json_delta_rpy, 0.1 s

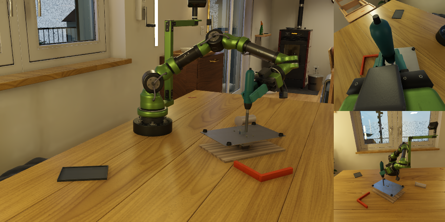R 427 -72 972, -47 -74 -49, -84 54 0, 30. Camera 716 -1305 1244, -43 87 -26, 90 45 1

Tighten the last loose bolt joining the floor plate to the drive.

{"arm": {"grip": 0.01}}
